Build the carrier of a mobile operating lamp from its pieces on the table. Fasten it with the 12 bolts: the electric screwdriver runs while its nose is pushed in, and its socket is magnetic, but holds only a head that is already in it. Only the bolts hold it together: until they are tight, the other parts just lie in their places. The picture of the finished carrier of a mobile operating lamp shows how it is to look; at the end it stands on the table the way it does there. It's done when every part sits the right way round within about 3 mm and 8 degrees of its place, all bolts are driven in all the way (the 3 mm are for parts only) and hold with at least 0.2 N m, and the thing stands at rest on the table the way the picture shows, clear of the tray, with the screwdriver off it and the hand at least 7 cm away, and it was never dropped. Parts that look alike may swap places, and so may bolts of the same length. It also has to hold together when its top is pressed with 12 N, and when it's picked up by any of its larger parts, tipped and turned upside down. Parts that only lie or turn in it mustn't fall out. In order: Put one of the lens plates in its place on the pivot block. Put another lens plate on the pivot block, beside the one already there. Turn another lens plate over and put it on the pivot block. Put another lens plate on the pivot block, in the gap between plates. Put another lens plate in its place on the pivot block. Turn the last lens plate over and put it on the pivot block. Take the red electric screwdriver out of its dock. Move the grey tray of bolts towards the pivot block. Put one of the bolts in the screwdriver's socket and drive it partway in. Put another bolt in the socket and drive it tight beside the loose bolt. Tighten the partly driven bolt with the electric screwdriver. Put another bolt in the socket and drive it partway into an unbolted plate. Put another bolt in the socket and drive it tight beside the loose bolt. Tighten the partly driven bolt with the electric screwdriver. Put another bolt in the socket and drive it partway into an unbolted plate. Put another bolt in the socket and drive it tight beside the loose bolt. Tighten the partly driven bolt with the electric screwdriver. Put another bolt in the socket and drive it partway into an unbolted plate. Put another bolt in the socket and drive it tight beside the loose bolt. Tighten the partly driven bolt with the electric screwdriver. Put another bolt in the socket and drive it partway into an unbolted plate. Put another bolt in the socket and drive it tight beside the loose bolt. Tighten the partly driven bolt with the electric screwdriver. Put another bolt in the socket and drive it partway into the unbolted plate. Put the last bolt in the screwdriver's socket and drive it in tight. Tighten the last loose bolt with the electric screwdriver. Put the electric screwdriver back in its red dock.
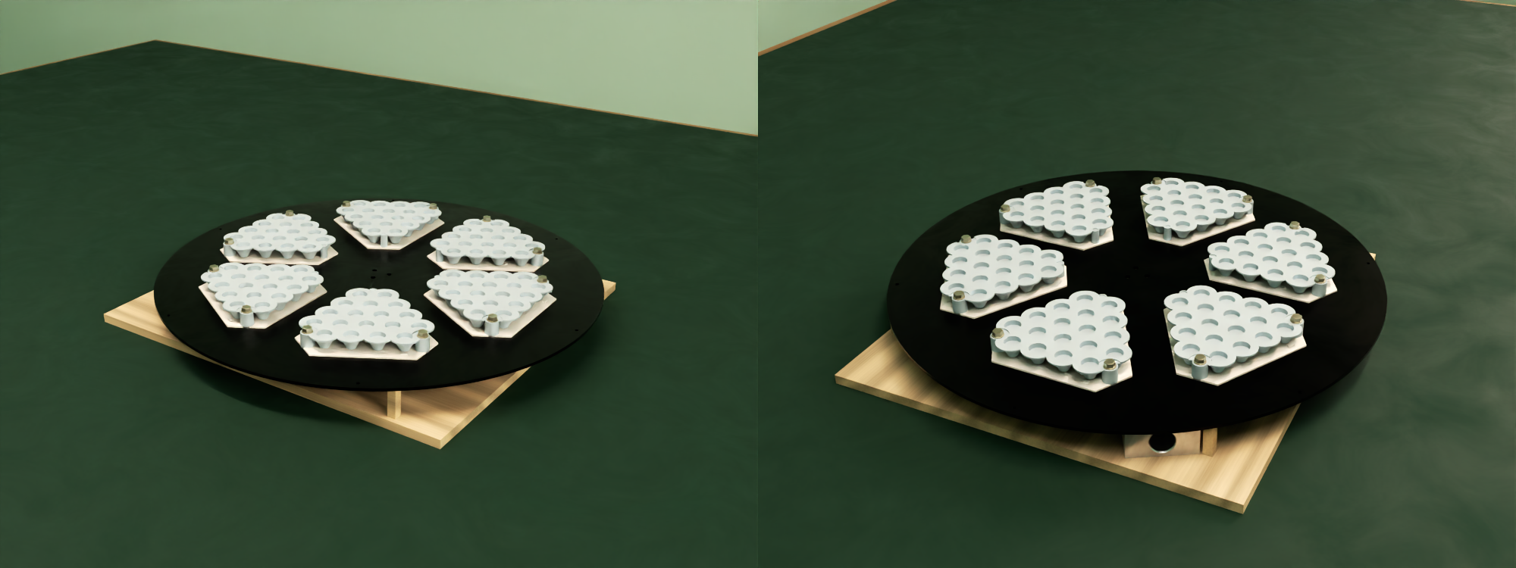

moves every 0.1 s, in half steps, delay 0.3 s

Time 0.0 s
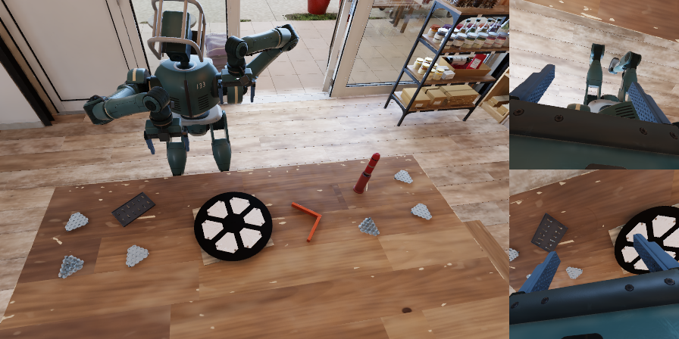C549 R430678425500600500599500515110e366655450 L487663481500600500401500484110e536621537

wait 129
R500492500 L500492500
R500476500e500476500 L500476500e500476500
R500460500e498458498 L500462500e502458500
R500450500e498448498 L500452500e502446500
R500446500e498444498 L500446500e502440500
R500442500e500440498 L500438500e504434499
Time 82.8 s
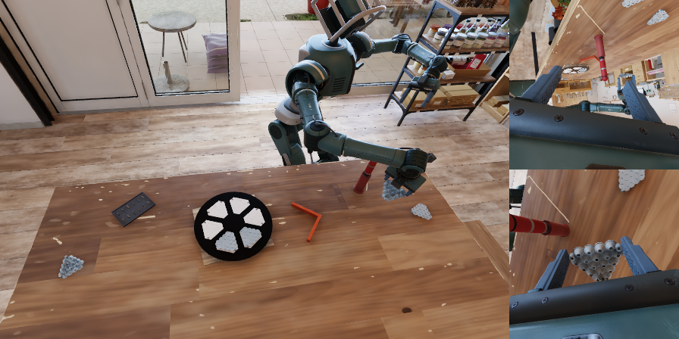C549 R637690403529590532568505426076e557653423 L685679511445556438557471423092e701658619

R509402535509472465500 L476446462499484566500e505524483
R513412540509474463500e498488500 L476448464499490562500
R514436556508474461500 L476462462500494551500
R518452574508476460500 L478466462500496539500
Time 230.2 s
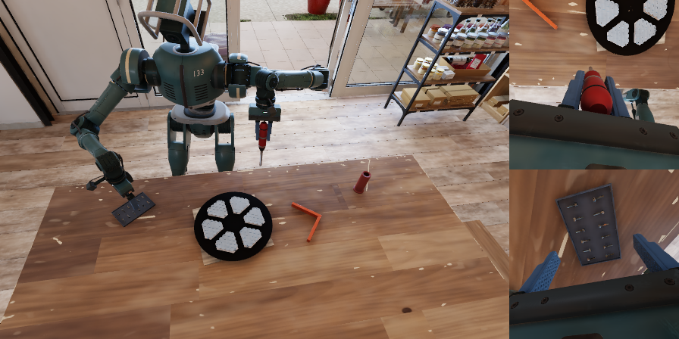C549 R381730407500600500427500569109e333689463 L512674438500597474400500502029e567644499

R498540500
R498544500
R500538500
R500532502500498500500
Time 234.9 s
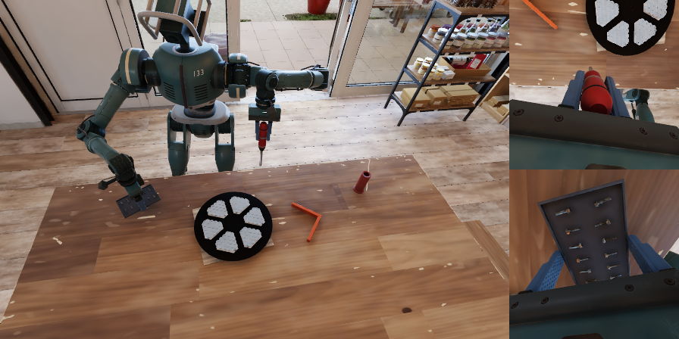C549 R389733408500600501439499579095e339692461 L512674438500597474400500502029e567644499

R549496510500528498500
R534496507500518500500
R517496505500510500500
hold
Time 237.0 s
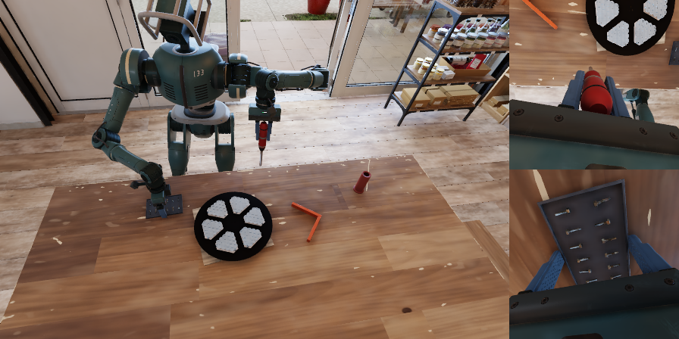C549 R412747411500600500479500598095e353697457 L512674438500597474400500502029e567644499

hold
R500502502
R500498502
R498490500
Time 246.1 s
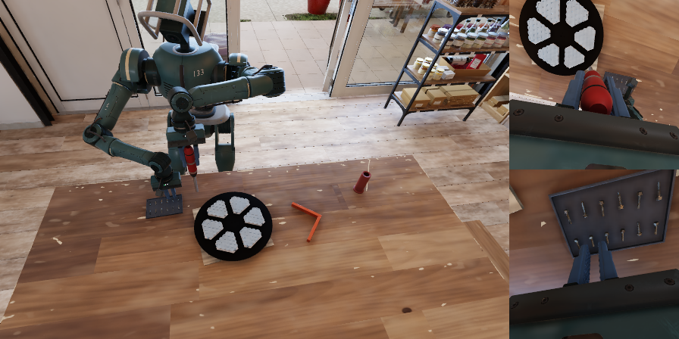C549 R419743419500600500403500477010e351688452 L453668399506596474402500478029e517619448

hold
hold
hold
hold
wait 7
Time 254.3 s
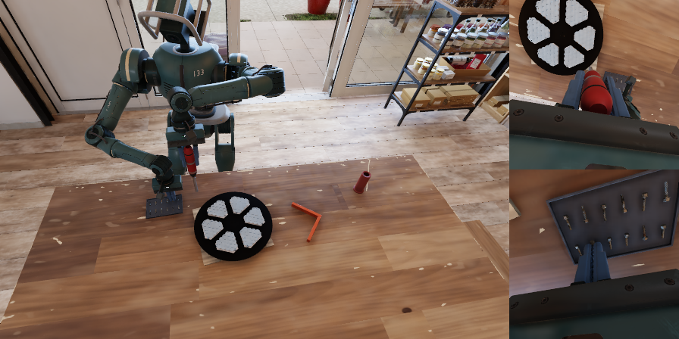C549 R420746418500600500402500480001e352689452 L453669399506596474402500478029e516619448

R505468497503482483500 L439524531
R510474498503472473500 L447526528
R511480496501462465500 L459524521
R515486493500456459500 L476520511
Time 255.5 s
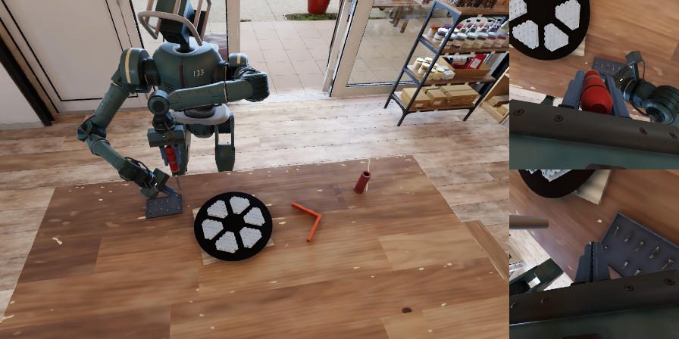C549 R426732415557581512450546427001e340691460 L434678409506596474402500478029e504621444

R511482492471472447500
R511480492469474447500
R510480490465478448500
R511480492467484450500
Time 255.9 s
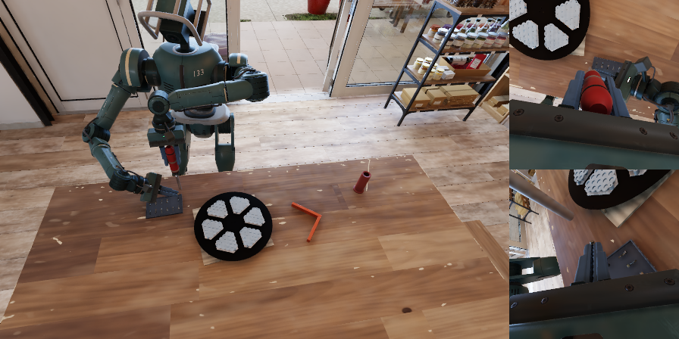C549 R429728413582555517492540409001e340698465 L434678409506596474402500478029e504621444

R509482492470488455500
R505488495477492466500
R504494497483494477500
R502496498491498488500
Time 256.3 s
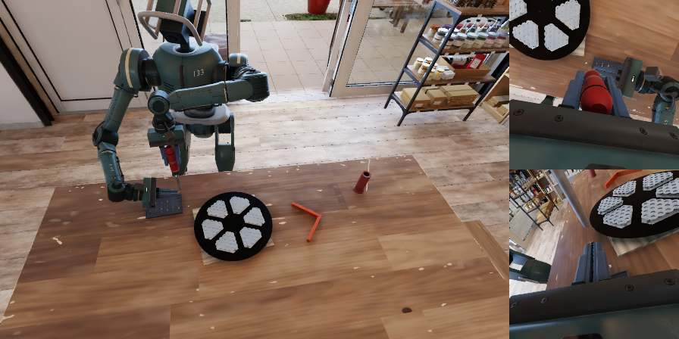C549 R431723411595525520517514402001e346705468 L434678409506596474402500478029e504621444

hold
hold
hold
hold
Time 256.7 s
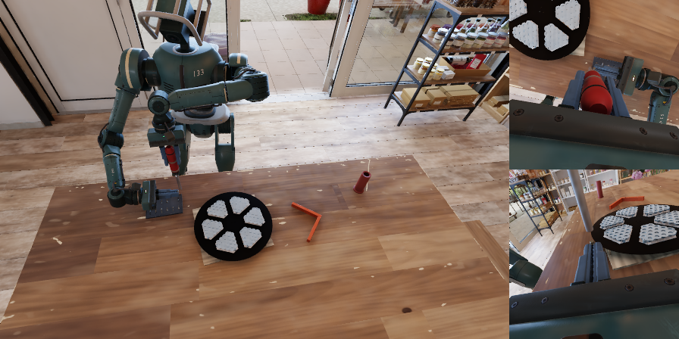C549 R432722410597513521521501402001e351708468 L434678409506596474402500478029e504621444

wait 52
L498498502500502500500
L496498501500510500500
L494500499502522500500
L492502500502538502500
L489502498500552502500
L487502499500556500500e514510499
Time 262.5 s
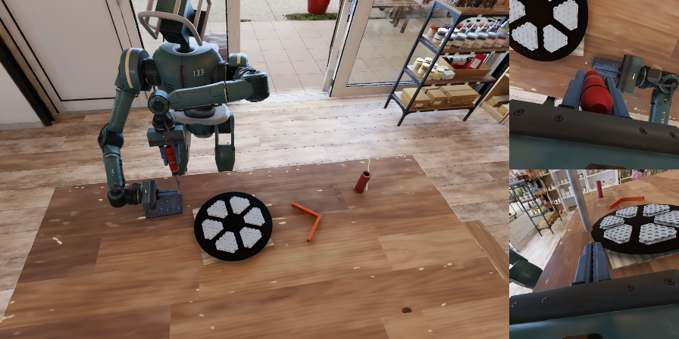C549 R432722410597513521521501402001e351708469 L434678409505597474401500484029e504621443

L485502499500554500500
L489500498498540500500
L493500497498526500500
hold
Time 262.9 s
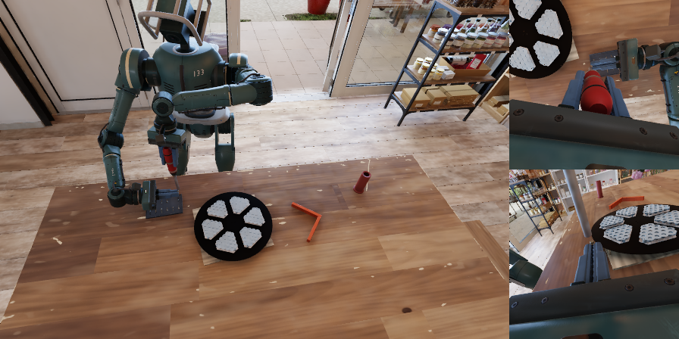C549 R432722410597513521521501402001e351708469 L431679409494597475402500522029e507624443

L498498498500504500500
hold
hold
hold
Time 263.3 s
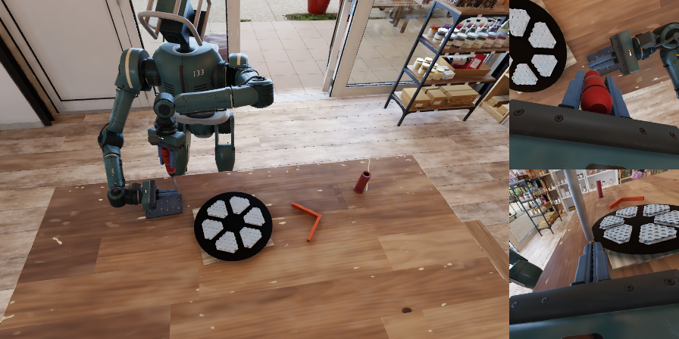C549 R432722410597513521521501402001e351708469 L430679408490597476407500538029e508626442

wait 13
L502500502
L502506502
L502512500
L502512500
L500508500500496500500
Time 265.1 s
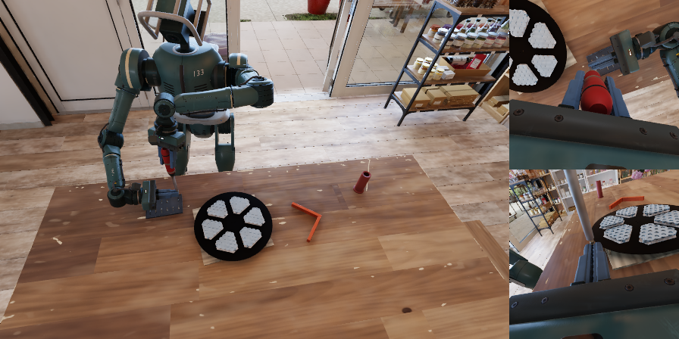C549 R432722410597513521521501402001e351708469 L430680408490597476408500538029e508626442

L502504500500472500500
L502504500500448500500
L502502500500438500500
L502502502500436500500
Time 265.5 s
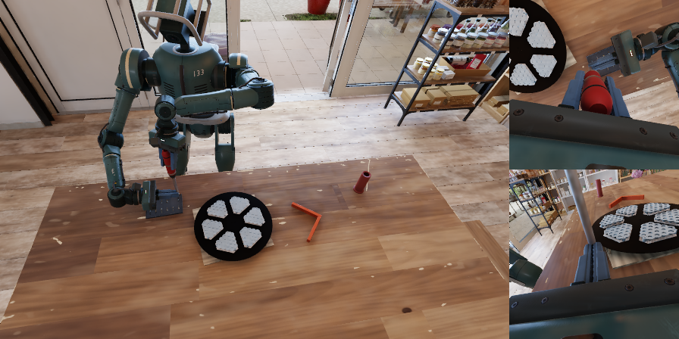C549 R432722410597514521521501402001e351708469 L430682408491597476406500535029e508627442

L504504501500436500500e470484502
L504504501502436500500
R500496500500500498500 L502504502500436500500
L503504504500434500500
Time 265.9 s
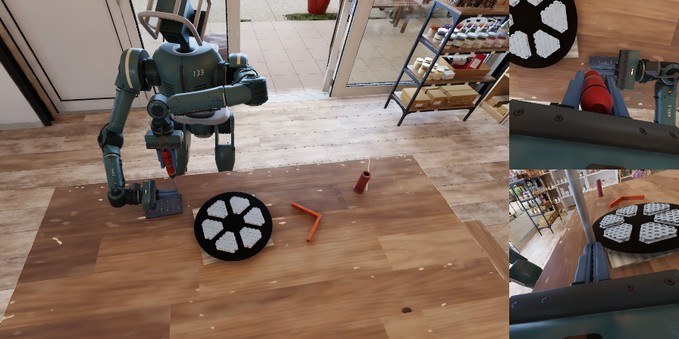C549 R432722410597514521521501402001e351708469 L431682408503597474401500489029e503624442

L503504505500434500500
R500496500 L503504505500440500500
L503504504500464500500
L500504502
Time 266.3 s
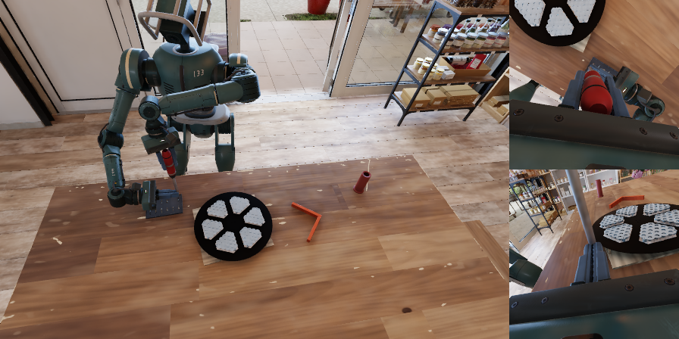C549 R432722410597514521521501402001e351708469 L432682408515597479418500443029e496621442

L500504500500498500500
hold
hold
hold
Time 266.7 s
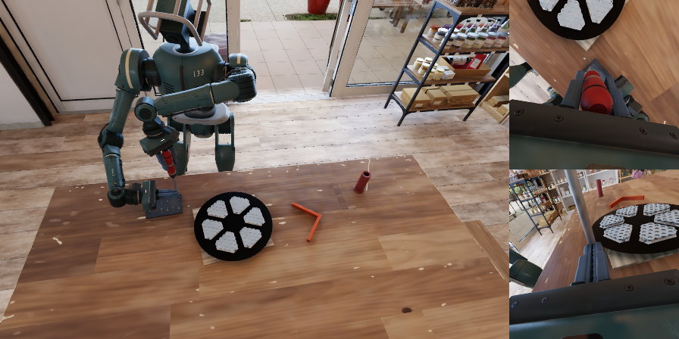C549 R432722410597514521521501402001e351708469 L432682409519597482432500426029e493621443

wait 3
L500504500500508500500
L500504500500532500500
L500504498502556500500
L500504498502564500500e529502500
L498506500500566500500
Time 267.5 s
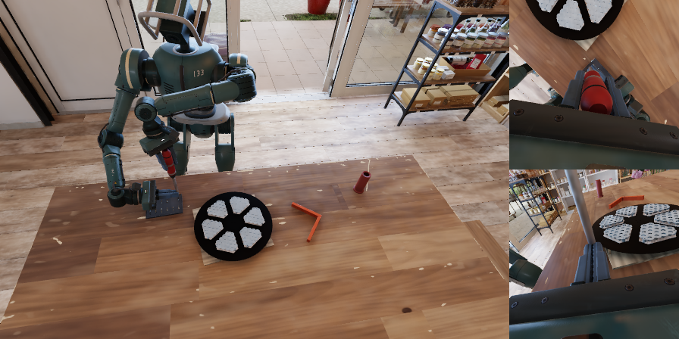C549 R432722410597514521521501402001e351708469 L432681409518597481429500430029e493621443

L496504501500566500500
L496504501502566500500
L496506499502566500500
L496506499500566500500
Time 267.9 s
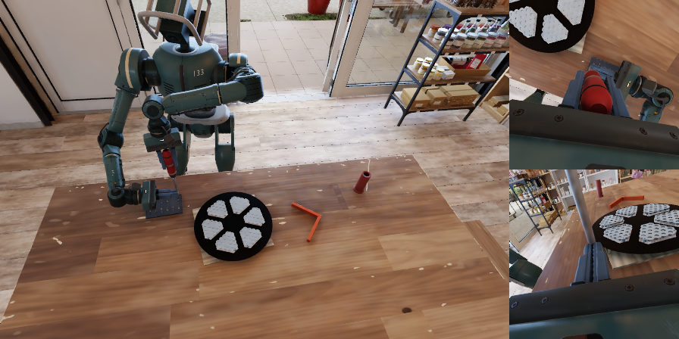C549 R432722410597514521521501402001e351708469 L431682408508596475405500470029e499621443

L496504501500566500500
L496504501500558500500
L498504500500534500500
hold
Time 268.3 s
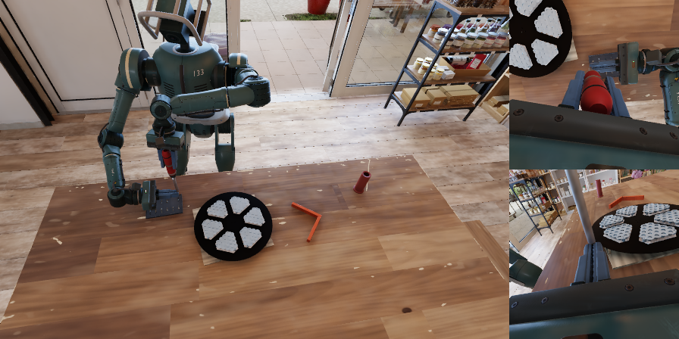C549 R432722410597514521521501402001e351708469 L431682408497597474401500512029e505625442

hold
hold
hold
hold
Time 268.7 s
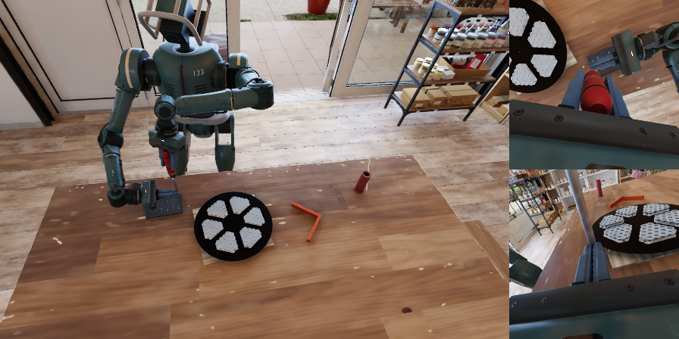C549 R432722410597514521521501402001e351708469 L430681408490597476407500538029e508627442

hold
hold
hold
L498498500
L498492500
L498490500
L500488500
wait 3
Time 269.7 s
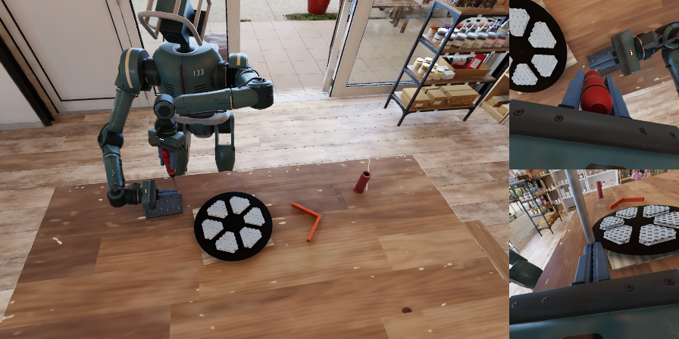C549 R432721410597513521521500402001e351708469 L430680408491597476407500538029e508627442

hold
hold
hold
hold
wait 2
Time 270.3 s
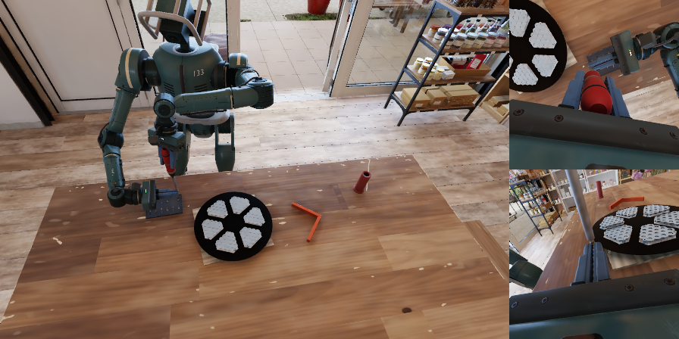C549 R432722410597513521521500402001e351708469 L430679408490597476407500538029e508626442

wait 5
L500500502
L500504502
L500508502
L500508500
L500506500500492500500
L502504500500468500500e488486502
L504502499500446500500
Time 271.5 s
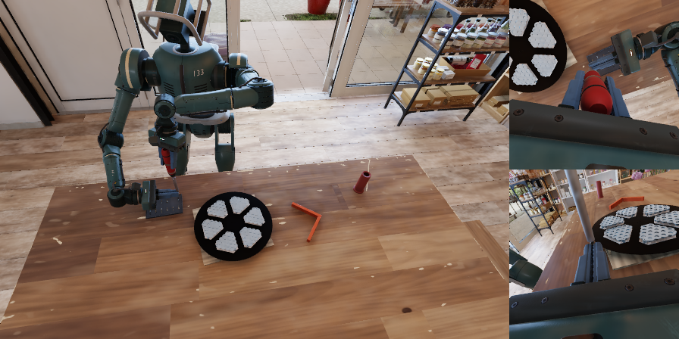C549 R432722410597513521521501402001e351708469 L430681409490597476407500538029e508627442

L504502499500438500500
L504502501500436500500
L504502501500436500500
L504502501500436500500
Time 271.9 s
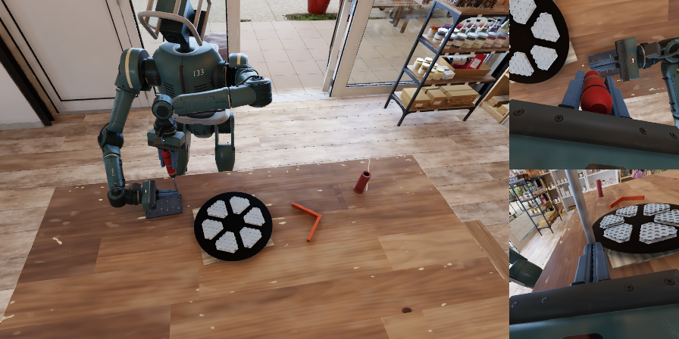C549 R432722410597514521521501402001e351708469 L430681408496597475401500516029e505625442

L502504502500436500500
L503504504500436500500
L503504504500436500500e472492502
L503504504500444500500
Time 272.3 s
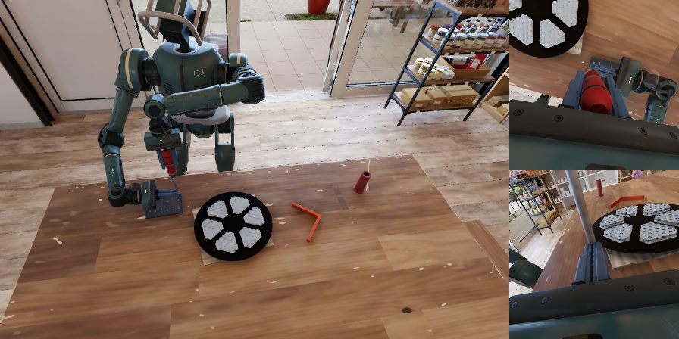C549 R432722410597514521521501402001e351708469 L431681408508597475405500468029e499622442

L502502502500468500500
hold
hold
L500504500
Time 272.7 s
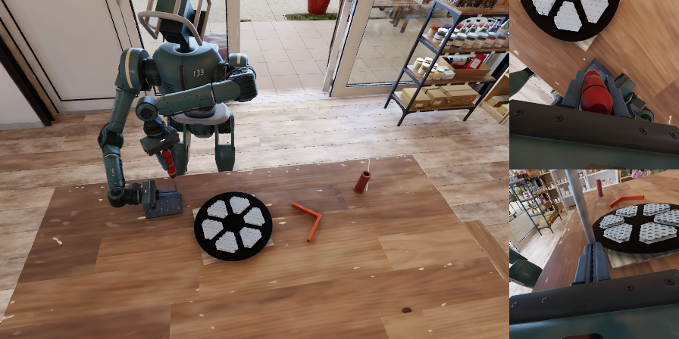C549 R432722410597514521521501402001e351708469 L432682409519597482430500429029e493621443

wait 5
L500504500500504500500
L498504500500524500500
L498504498500550500500
L498504498502562500500
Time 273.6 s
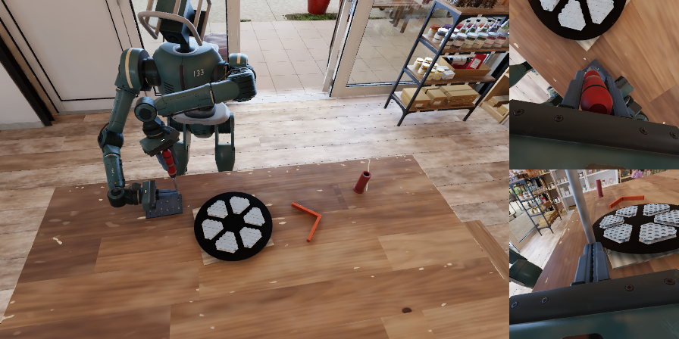C549 R432722410597514521521501402001e351708469 L432681409519597483433500426029e493621443

L498504498502566500500
L498504500500566500500
L498504498500566500500e531508502
L496504499502568500500
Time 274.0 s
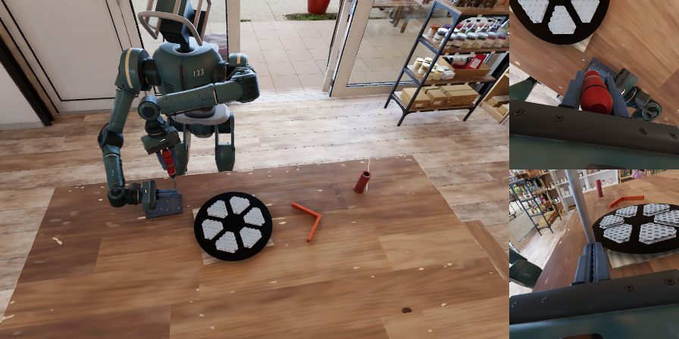C549 R432722410597514521521501402001e351708469 L432681408513597478414500448029e496621442

L496504499502568500500
L496504501500566500500
L496502501500564500500
L496504503500546500500
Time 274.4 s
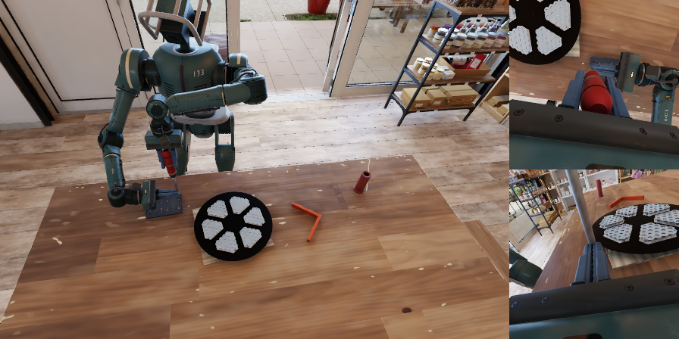C549 R432722410597514521521501402001e351708469 L431681408501597474400500495029e503623442

hold
hold
L500502500
hold
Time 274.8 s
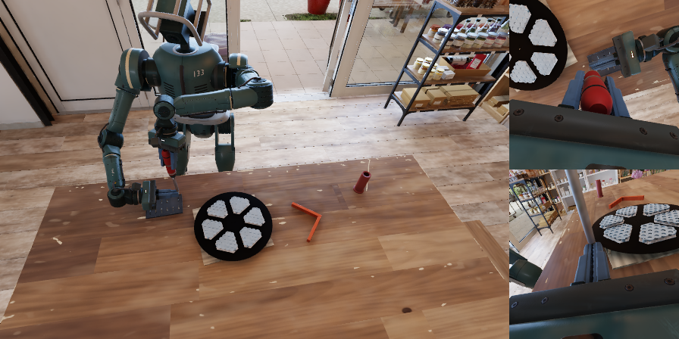C549 R432722410597514521521501402001e351708469 L430681408492597476406500534029e508627442

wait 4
L500500500
L498494500
L498488500
L498486500
hold
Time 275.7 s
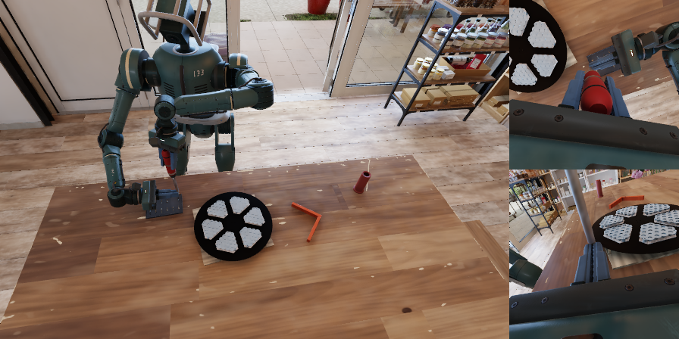C549 R432722410597514521521501402001e351708469 L430681408491597476407500537029e508627442

hold
hold
hold
hold
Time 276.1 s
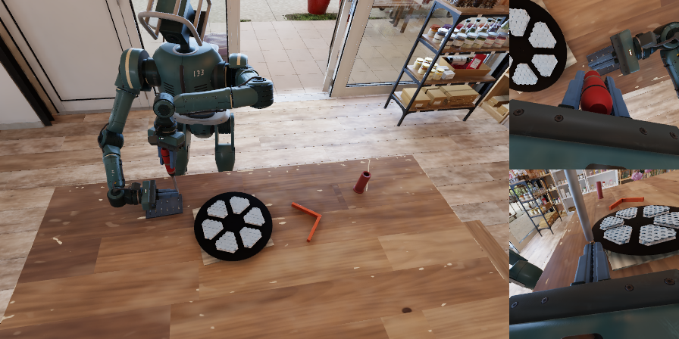C549 R432721410597513521521500402001e351708469 L430679408490597476407500538029e507626442

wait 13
L500502500
L500508500
L502510500
L502508500500496500500
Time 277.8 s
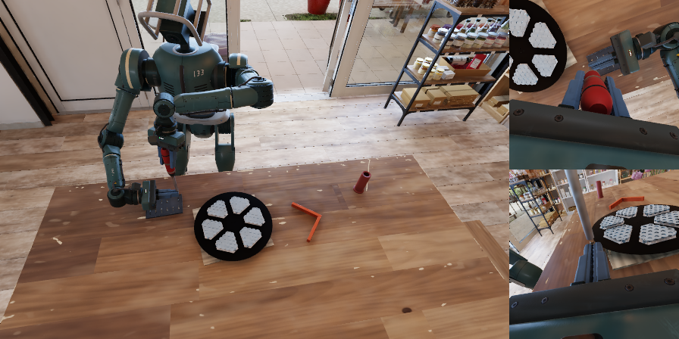C549 R432722410597513521521501402001e351708469 L430679408490597476408500538029e507626442

L504504499500474500500
L504502501500450500500e482482502
L504502501500438500500
L504502501500436500500
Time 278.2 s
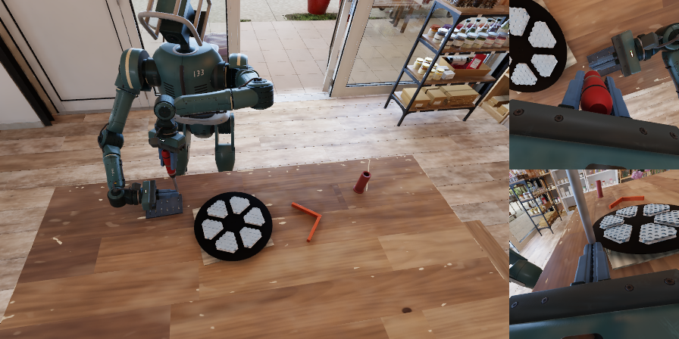C549 R432722410597513521521501402001e351708469 L430681408491597476406500534029e508627442

L504502501500436500500
L504500501500436500500
L503500504500436500500
L501500504500436500500
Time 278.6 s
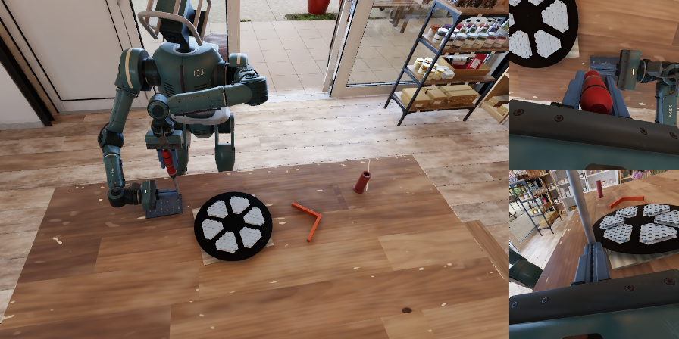C549 R432722410597513521521501402001e351708469 L431682408503597475401500489029e503624442

L500500502500436500500e470490502
L500500502500440502500
L500500502500464502500
L498500502498488502500
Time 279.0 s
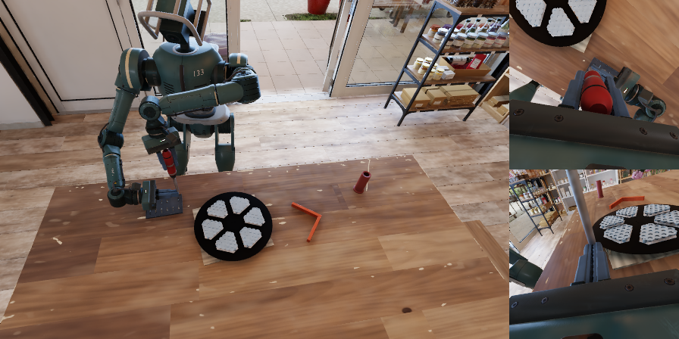C549 R432722410597513521521501402001e351708469 L432682408515597479418501443029e496622442

hold
L498500500500500502500
hold
hold
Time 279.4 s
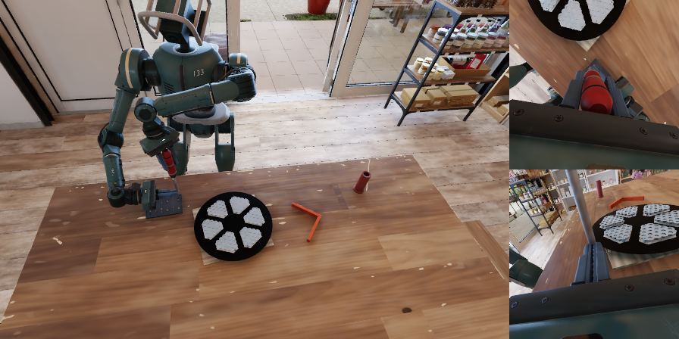C549 R432722410597513521521501402001e351708469 L432682409520596482433500426029e493621443

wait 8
R502500500500500500515
R502500500500500500506
hold
R500498500
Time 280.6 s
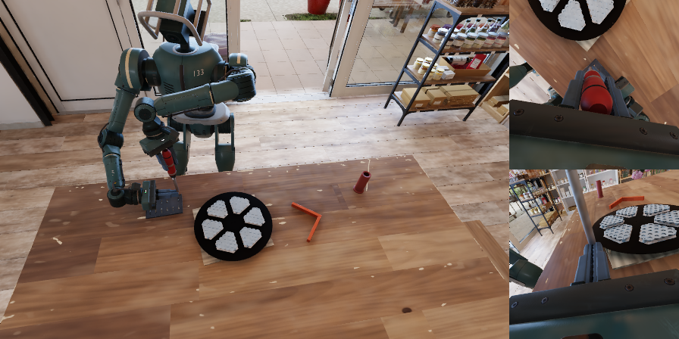C549 R432722410597513521521501402001e351708469 L432682409520596482432500426029e492621443

hold
L500498500
hold
L500498500
L500496500
R496500499 L500492500
